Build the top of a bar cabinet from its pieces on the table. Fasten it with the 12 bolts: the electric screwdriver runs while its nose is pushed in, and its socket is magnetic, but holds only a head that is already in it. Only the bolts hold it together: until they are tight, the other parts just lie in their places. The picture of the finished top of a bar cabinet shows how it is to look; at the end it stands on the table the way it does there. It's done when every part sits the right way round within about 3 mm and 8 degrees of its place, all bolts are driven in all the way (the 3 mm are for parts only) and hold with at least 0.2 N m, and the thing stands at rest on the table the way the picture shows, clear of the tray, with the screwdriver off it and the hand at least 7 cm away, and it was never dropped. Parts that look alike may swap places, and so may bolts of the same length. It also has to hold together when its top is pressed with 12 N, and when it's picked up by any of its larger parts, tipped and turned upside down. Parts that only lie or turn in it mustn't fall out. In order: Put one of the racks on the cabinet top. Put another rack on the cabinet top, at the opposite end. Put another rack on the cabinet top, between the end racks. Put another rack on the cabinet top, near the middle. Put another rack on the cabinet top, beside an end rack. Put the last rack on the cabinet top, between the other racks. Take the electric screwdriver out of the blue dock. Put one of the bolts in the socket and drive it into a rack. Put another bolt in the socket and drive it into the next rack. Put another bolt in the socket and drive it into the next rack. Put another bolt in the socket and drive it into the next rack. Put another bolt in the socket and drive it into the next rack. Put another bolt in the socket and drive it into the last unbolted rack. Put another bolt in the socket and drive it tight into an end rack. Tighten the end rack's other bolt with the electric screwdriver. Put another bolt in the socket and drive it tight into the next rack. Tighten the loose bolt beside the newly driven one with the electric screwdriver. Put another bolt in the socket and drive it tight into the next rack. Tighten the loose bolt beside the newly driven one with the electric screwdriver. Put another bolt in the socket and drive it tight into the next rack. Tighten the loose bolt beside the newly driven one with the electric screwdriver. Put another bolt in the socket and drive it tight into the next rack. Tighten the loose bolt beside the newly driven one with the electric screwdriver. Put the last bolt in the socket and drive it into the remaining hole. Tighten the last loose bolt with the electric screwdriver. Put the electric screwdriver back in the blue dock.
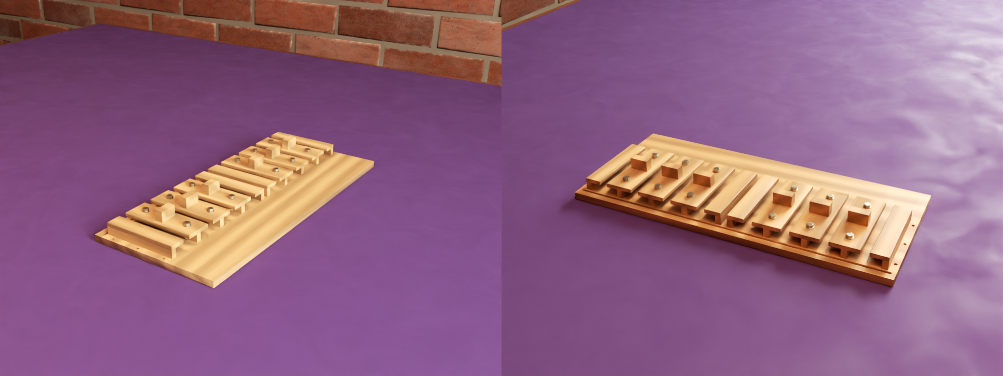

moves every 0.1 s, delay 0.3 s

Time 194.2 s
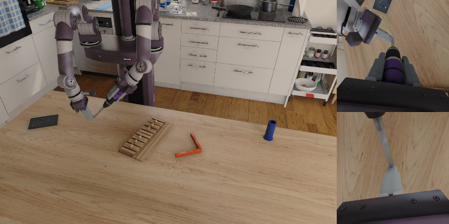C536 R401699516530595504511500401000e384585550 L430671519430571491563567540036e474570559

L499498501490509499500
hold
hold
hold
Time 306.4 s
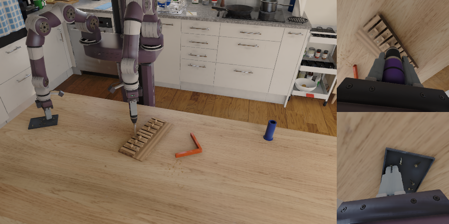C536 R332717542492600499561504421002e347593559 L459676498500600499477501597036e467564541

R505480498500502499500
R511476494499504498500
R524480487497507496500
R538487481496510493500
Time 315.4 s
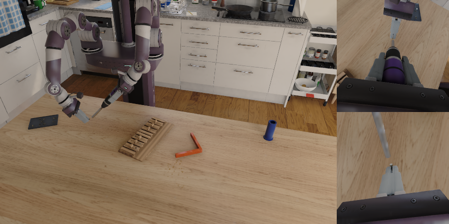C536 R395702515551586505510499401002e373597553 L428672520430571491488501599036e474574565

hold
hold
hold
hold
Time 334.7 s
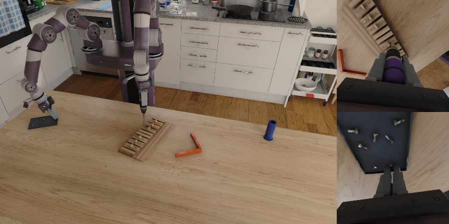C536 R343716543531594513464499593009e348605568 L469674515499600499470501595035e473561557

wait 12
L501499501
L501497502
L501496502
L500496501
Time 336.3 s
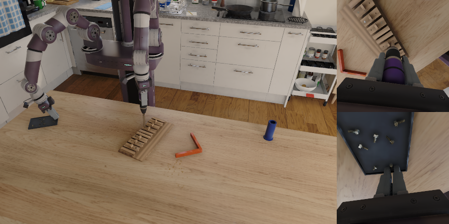C536 R343716543531594513464499593008e348605568 L469674515499600499470501595035e474561557

hold
L500499500
L501500501
L501500501
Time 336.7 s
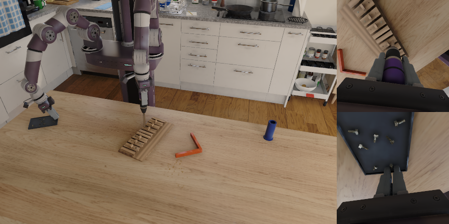C536 R343716543531594513464499593008e348605568 L469673516499600499470501595035e474560558

L500500501
hold
hold
L501498501
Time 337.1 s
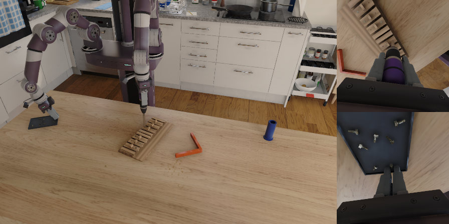C536 R343716543531594513464499593008e348605568 L469674515499600499470501595035e474560557

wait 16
R500499501 L500499501
R500498501 L500501501
L500502501
L501501501
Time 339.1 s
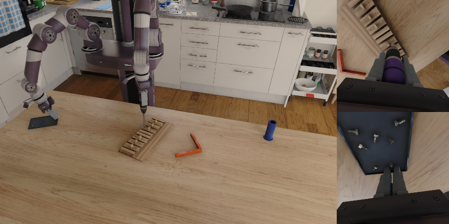C536 R343716543531594513464499593009e348605568 L469674515499600499470501595035e474561557

L501500501
hold
hold
hold
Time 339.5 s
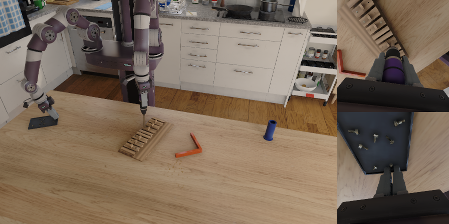C536 R343716543531594513464499593009e348605568 L469675515499600499470501595035e474561556

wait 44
R501499501500500500492 L500500501
L500502501
L500504502
R500500500 L501505502
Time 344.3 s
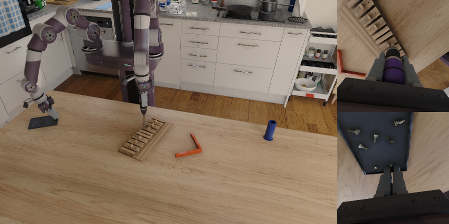C536 R343716543531594513464499593002e348605568 L469675515499600499470501595035e473561556

R500496500 L501505501
R500489500
R503481499501503500500
R509477498503508500500 L501503502
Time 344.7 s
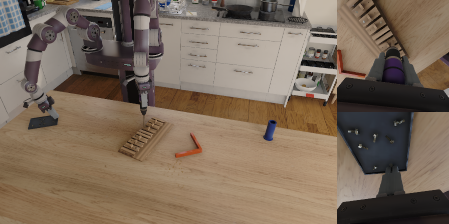C536 R343716543531594513464499593002e348605568 L469676515499600499470501595036e473562556

R519479495506518501500 L501503502500500500500
R531487492510530501500
R539494490514539501500
R543497489516543501500
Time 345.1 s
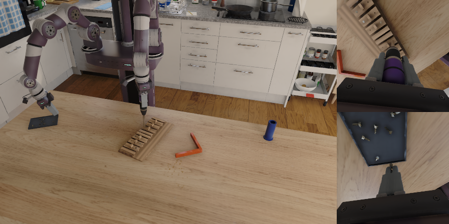C536 R346708541532594512477495597002e351598569 L469677516499600499470501595035e473562556

R546498489517544501500
R547499489517545501500 L501502501
R548499489518545500500 L501501501
R549499489519544500500
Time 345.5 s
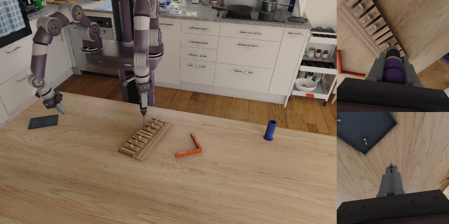C536 R364706537537592512535474590002e359595565 L469677515499600499470501595035e473562556

R549499488519543500500 L500501502
R550499487520543500500
R552498487521544500500
R554496486521543500500
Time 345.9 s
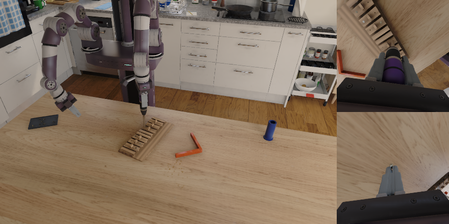C536 R384706532543590511580457541002e369595560 L469676515499600499470501595036e473562556

R554495485521542499500
R554496484522542499500
R554496483523542499500
R554495482523542499500
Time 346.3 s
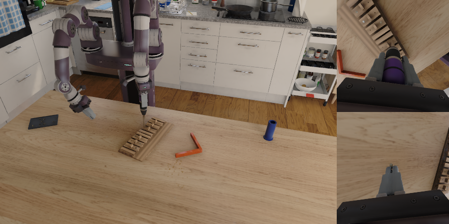C536 R406705526548587510585456473002e381596556 L469676515499600499470501595035e473562556

R553495481524542499500
R553496479525541499500
R553497478525541499500
R552496478525540499500
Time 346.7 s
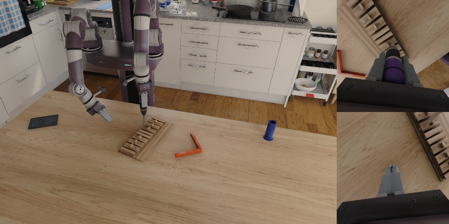C536 R429703518554584508551476417002e393598552 L469676515499600499470501595035e473562556

R549497479525538499500
R545501480523535499500
R538508484518528499500
R529515490511517499500
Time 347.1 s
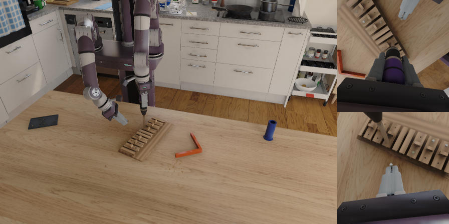C536 R451702509558581507496512401002e405604549 L469676515499600499470501595035e473562556

R519517496505508499500
R510516499501503499500
R504513501
R500509502
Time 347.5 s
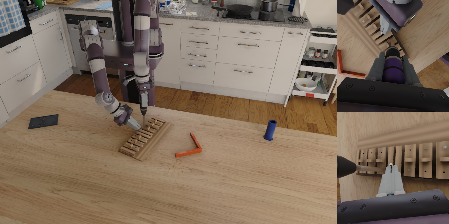C536 R464708504561579506470530410002e411615548 L469676515499600499470501595035e473562556

R499505501
R498505501
R498505501
hold
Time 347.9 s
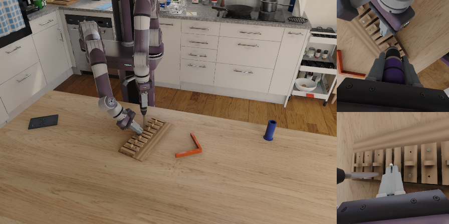C536 R465711504561579506469530410002e412619548 L469676516499600499470501595035e473562556

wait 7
L500501501
hold
hold
L500500501
L500498501
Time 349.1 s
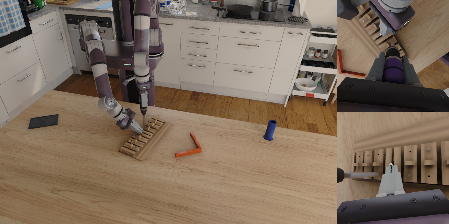C536 R465711504562578506469531410002e412619548 L469676516499600499470501595036e473562556

L499492501
L496484502500500502500
L492478502500501504500
L490480502500502507500
R499504502 L490486501499502507500
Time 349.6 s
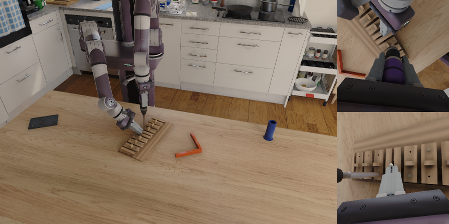C536 R465711504562578506469531410002e412619548 L469675516499600499470501595036e474560558

R500501501 L492492501499501505500
R497495501 L493495501499501504500
R491486501499499501500 L493495502499501505500
R482481501498498501500 L492495503499501505500
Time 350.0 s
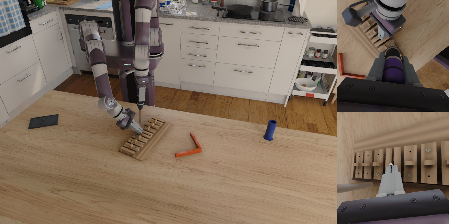C536 R465711504561579506469530410002e412619548 L466668516490600498472499596036e474557561

R474482504497497503500 L491495504499502506500
R467486505496495504500 L489495503499502507500
R459490507495493506500 L489495503499502507500
R453494508495491507500 L488496503499502508500
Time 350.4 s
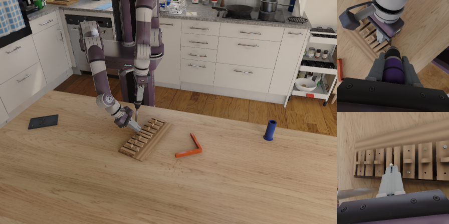C536 R460706504560580505470528409002e409610549 L463667516484599497474498596035e475557563

R449497510494490508500 L487496503498502509500
R446499512494489509500 L487496502498502509500
R446500512494489510500 L486496503498502509500
R446499512494489510500 L485497504498502510500
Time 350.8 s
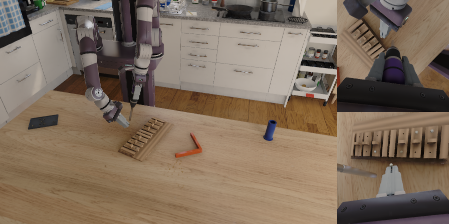C536 R443702506553585504477519404002e400601549 L458666517472596497477497597035e476557564

R446499511494488510500 L484497504498502510500
R448498510495488510500 L483497504497503511500
R452499511496489509500 L482498504497503511500
R458498510496490508500 L481499503497502511500
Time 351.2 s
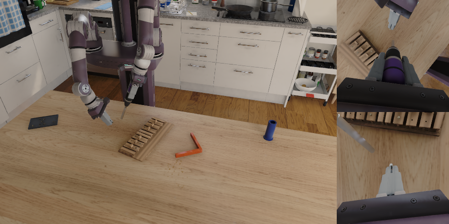C536 R420702511541591503491507401002e391594551 L452665518459591495480497598035e477558564

R465499508497492507500 L481499503497502511500
R473499506498494506500 L481500503497502511500
R481499504499495504500 L481502503497502511500
R488499503499497503500 L481504503498502510500
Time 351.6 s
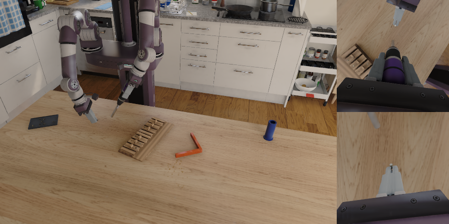C536 R402702514530595502505500400002e384589553 L444665519446584493484498599035e477561564

R494500501 L482506503498502508500
L483507503499501506500
R500499501 L486507502499501504500
L490506501499500503500
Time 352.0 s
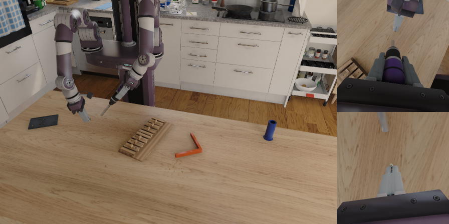C536 R395702516525597502511499401002e382588554 L436667519434575492488500599036e476566561

L493505501
L495503501
hold
hold
